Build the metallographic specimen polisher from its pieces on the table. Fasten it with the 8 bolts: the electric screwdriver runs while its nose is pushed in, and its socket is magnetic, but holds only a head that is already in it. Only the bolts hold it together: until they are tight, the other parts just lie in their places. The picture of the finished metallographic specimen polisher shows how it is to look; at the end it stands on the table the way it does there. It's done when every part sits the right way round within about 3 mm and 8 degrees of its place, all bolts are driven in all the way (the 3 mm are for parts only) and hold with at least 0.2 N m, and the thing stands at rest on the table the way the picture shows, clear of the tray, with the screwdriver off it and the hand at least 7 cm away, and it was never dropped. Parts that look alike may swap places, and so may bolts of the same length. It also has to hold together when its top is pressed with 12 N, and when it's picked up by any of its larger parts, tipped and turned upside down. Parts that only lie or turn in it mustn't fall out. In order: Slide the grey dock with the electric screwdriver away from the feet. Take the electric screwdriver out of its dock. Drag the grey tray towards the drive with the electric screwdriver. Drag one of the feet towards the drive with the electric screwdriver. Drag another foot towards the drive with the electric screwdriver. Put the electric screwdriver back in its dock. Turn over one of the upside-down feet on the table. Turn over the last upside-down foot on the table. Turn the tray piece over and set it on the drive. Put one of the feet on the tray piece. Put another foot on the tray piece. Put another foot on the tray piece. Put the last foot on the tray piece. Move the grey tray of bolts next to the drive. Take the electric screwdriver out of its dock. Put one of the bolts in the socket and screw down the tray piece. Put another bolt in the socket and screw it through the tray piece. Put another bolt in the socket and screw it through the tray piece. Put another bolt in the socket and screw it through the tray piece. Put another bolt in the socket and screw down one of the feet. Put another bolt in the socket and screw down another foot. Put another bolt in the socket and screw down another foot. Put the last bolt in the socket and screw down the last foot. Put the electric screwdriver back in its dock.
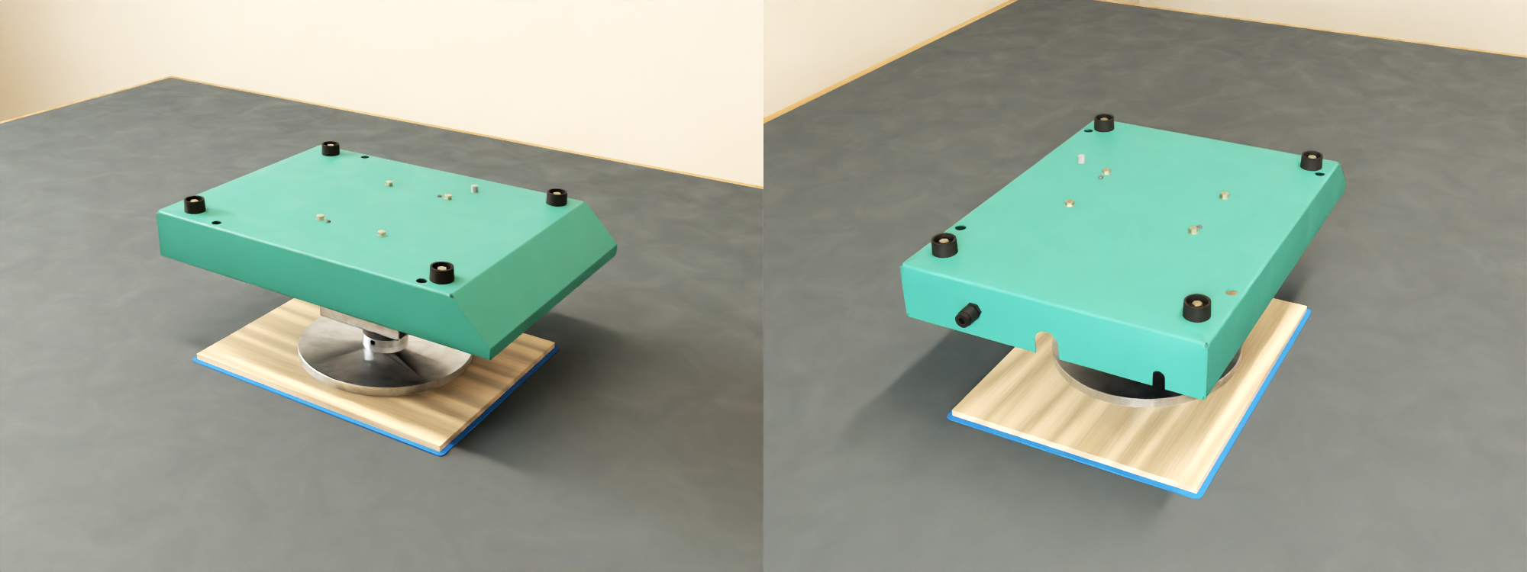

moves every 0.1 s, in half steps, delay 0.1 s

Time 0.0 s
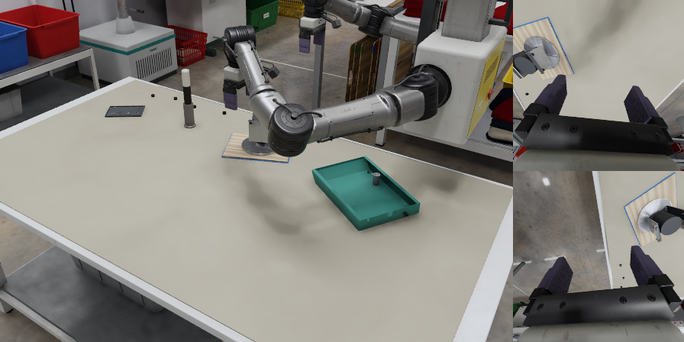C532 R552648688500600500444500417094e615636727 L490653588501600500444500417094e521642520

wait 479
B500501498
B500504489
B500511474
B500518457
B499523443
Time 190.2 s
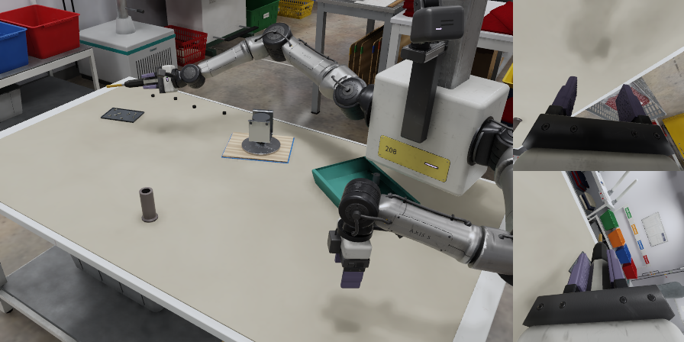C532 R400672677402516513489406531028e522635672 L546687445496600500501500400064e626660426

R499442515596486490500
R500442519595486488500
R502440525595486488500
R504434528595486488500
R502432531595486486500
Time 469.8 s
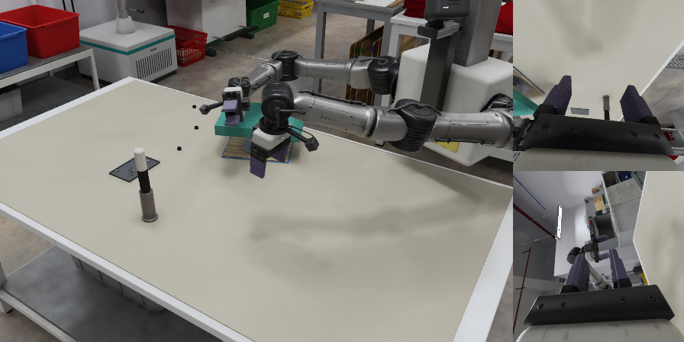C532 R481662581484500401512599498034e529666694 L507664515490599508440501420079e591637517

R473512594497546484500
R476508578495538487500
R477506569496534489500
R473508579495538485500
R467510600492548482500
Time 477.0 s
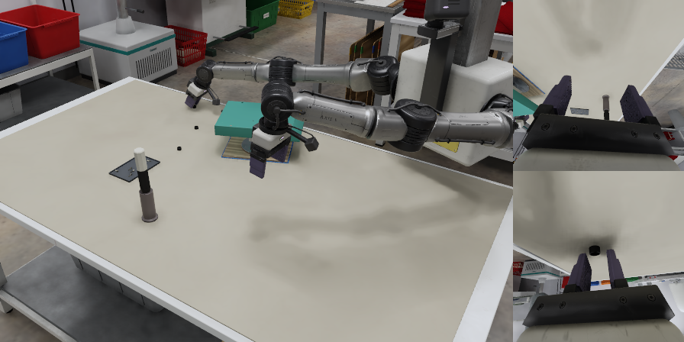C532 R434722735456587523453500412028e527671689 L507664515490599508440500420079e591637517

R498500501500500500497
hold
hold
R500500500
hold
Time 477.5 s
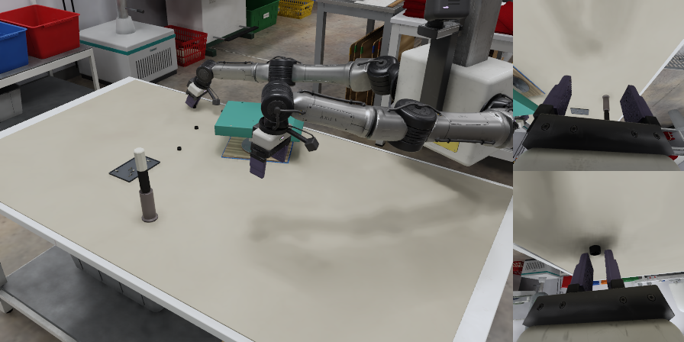C532 R434722735456587523453500412022e526670688 L507664515490599508440501420079e591637517

hold
R500500500500500500504
hold
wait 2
R500500500500500500504
R500500500500500500497
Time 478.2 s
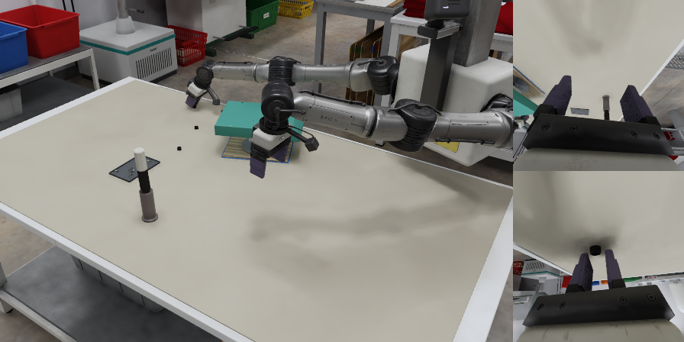C532 R434722735456587523453500412026e526670688 L507664515490599508440501420079e591637517

hold
hold
R500500500500500500496
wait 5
R500500500500500500504
hold
hold
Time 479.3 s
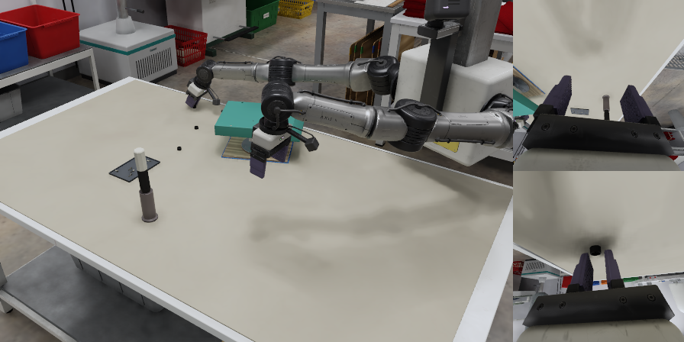C532 R434722735456587523453500412022e526670688 L507664515490599508440501420079e591637517

R500500500500500500497
hold
hold
hold
hold
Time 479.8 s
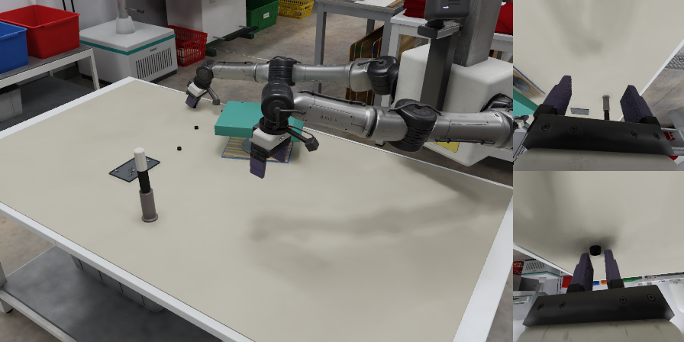C532 R434722736456587523453500412022e526670688 L507664515490599508440501420079e591637517

hold
hold
hold
R500500500500500500505
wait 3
R500500500500500500497
hold
hold
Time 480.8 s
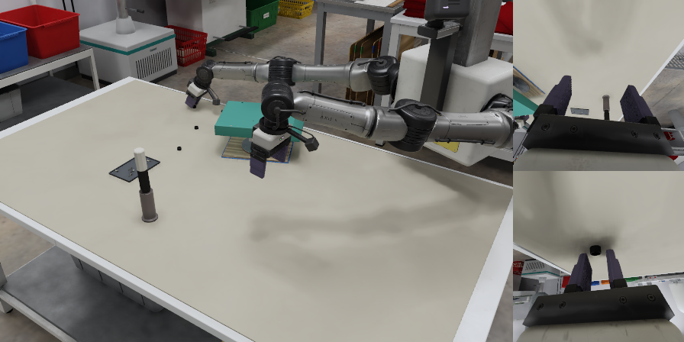C532 R434722736456587523453500412027e526670688 L507664515490599508440501420079e591637517

R500500500500500500496
hold
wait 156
R499502504501500504500e517514526
R501504502505500507500
R504502501
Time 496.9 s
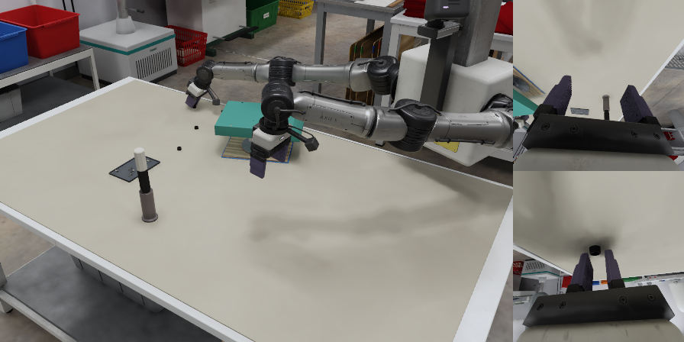C532 R433722735455586523453500412023e527671690 L507664515490599508440501420079e591637517

hold
hold
hold
hold
R503500501500500500497
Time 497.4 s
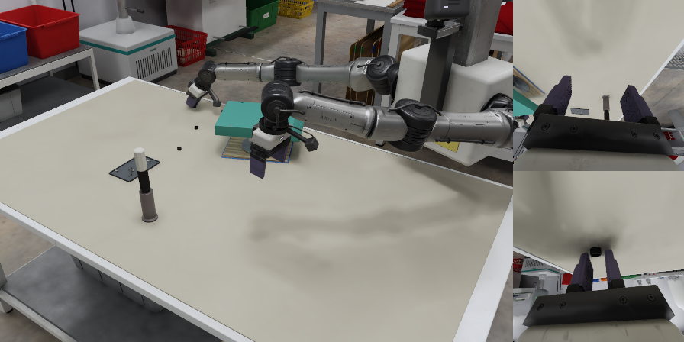C532 R434723735453585525453500412023e532674696 L507664515490599508440500420079e591637517

R503500501500500500496
R500500500500500500509
R497500499500500500497
hold
hold
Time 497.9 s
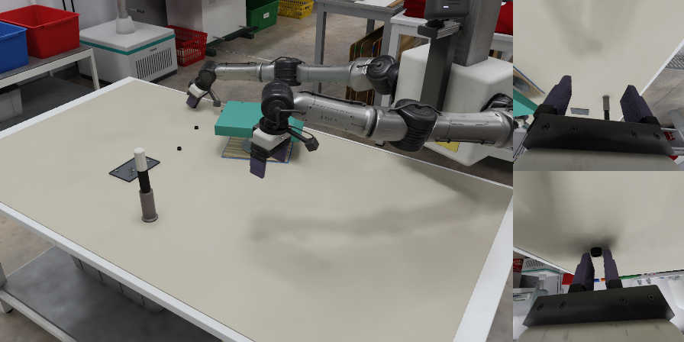C532 R434723736453585525453500412022e532674696 L507664515490599508440501420079e591637517

R501500502500500500497
hold
R500500500500500500497
hold
hold
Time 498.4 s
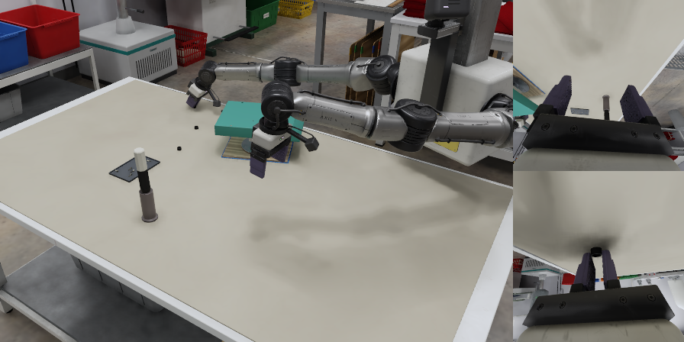C532 R434723736453585525453500412015e532674696 L507664515490599508440501420079e591637517

R500500500500500500496
R500500500500500500509
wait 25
R504488499
R508472497
R517450494500496500500
R527438486497492499500
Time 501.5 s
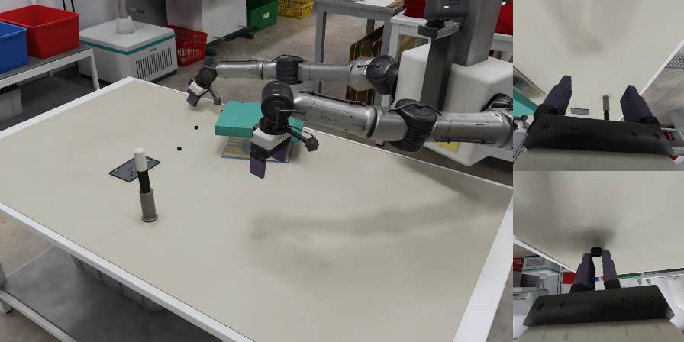C532 R435719735453585525453500412015e534673699 L507664515490599508440501420079e591637517

R545444472493480492500
R562462453488464485500
R575472436486450484500e562396557
R586474426483442483500 Le501500502
R590472424484438484500e558410533
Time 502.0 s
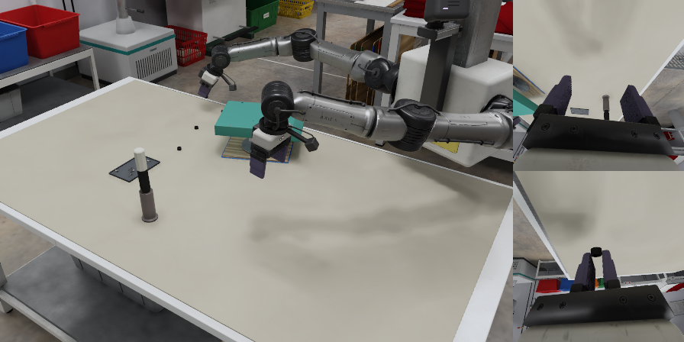C532 R450708724457590506480497402015e549654717 L507664515490599508440501420079e591638518

R588468425483436487500
R589476420484434491500
R591468422485432494500
R591468422487430498500
R592466424487430500500
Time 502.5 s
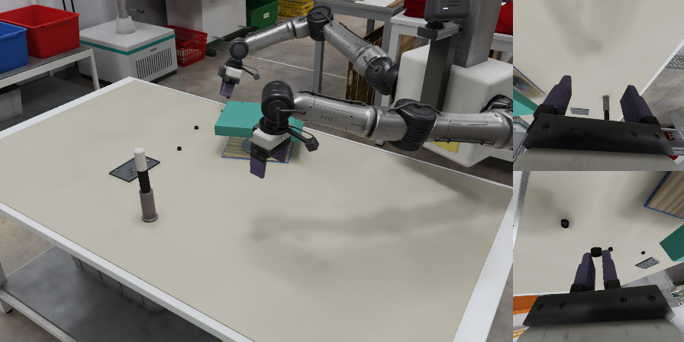C532 R474699704471592473537485408015e564636724 L507664515490599508440501420079e591638517

R591466428488430502500
R590466431489430506500
R591468432490430508500
R593468434491428510500
R596468435491428511500e541494513
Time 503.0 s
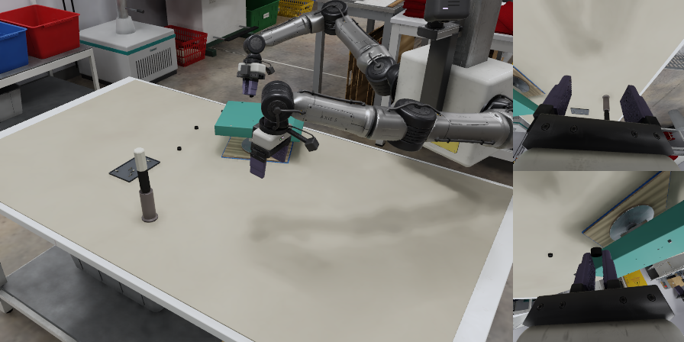C532 R498691686491588453584482449015e577632729 L507664515490599508440501420079e591638517

R597468437490428514500
R595468439490428514500
R594466442493428515500
R587466446494432515500
R579472453494440513500
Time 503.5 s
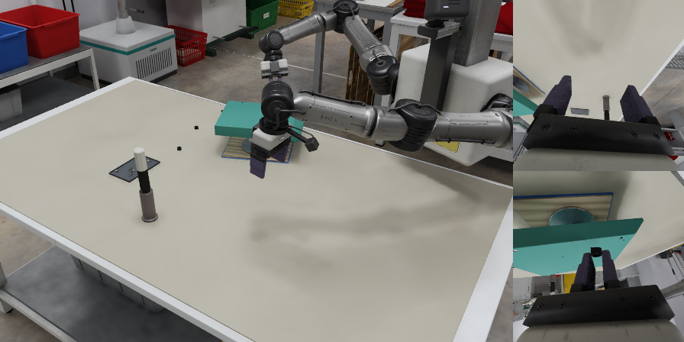C532 R523682670512585449599493511015e587632732 L507664515490599508440501420079e591637517

R561492462495452510500
R541514471496466508500
R521530482498480505500
R506532494
R500522500
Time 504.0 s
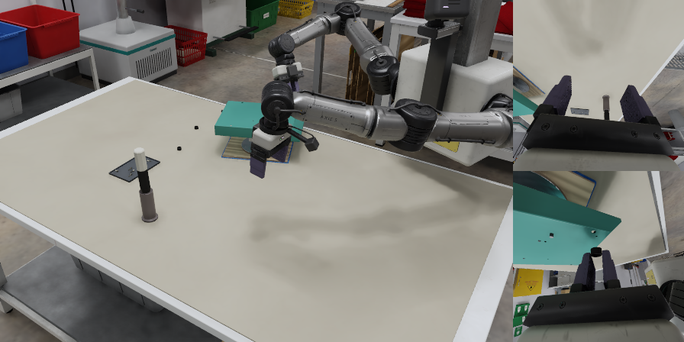C532 R535684662522585452591500542015e589634734 L507664515490599508440501420079e591637517

hold
R500502500
hold
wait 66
R501504497
R504510494
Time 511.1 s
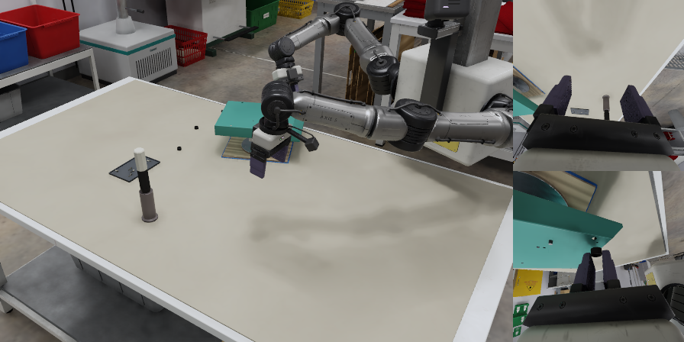C532 R535686662522585452591500542015e589634734 L507664515490599508440501420079e591637517

R507514491
R506514494
R503510497
R503508497
R503506497
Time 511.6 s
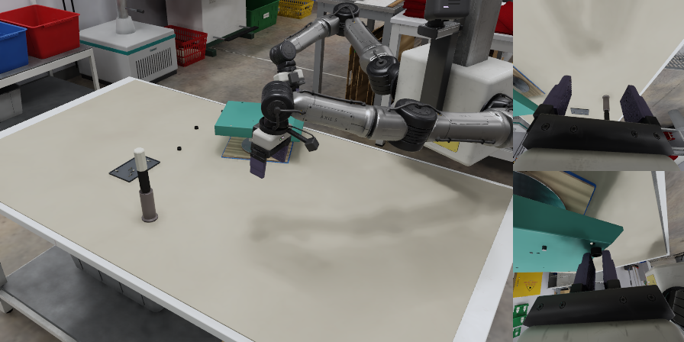C532 R536690661522585452591500542015e588635733 L507664515490599508440501420079e591637517

R502504499
R500500500500500500515
R498500501500500500508
hold
R500500500
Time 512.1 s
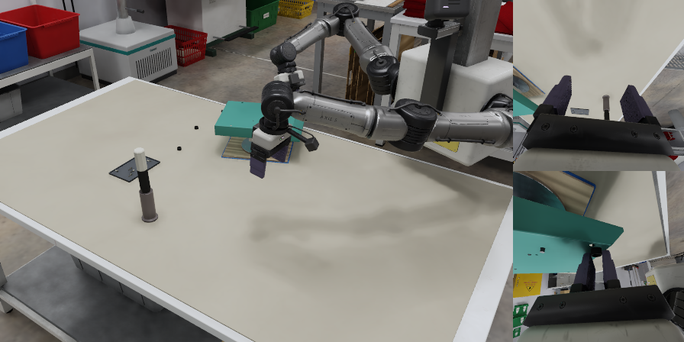C532 R536690661522585452591500542015e588635733 L507664515490599508440501420079e591637517

hold
hold
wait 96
R500496500
R501486502
R499474503500500500505
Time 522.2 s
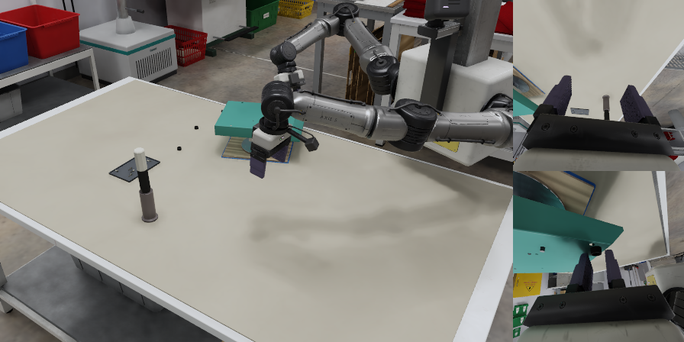C532 R537690660522585452591500542023e588635733 L507664515490599508440501420079e591637517

R493460505501504502500
R479458514503510503511
R450486534510522505500
R427518551517536507500
R415532561519544506500
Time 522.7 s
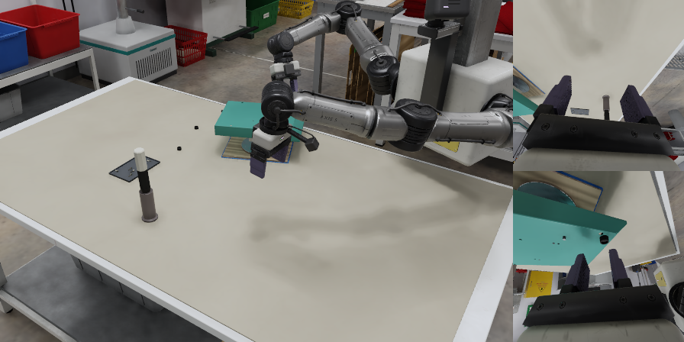C532 R529683666514588454595501531034e590633733 L507664515490599508440501420079e591637517

R415536566520550504500
R417540565519554500500
R420542564518558498500
R420540564518560496500
R419536566517562494500
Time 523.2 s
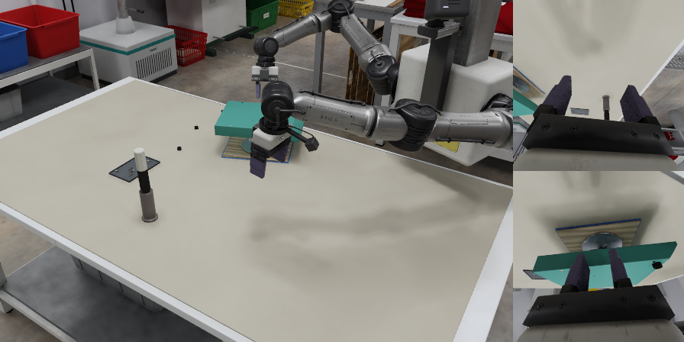C532 R508693682495595468599500484034e583630731 L507664515490599508440501420079e591637517

R420536564517566494500
R422536563514568493500
R423536565511572494500
R422536567509574495500
R421538572509578495500
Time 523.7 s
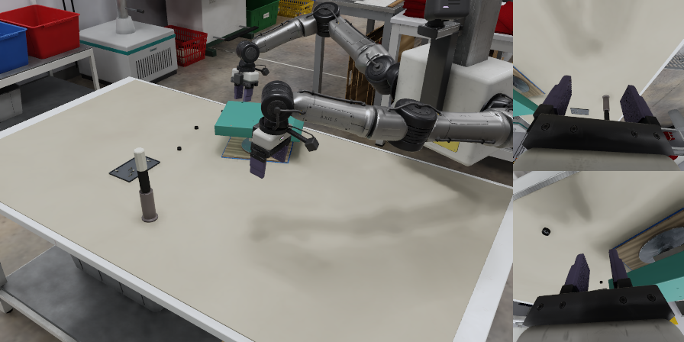C532 R487702699487598485571499430034e570633727 L507664515490599508440501420079e591637517

R425536571507580495500
R436534565503576497500
R449532554501564497500
R461532539502550499500
R472534524503534501500
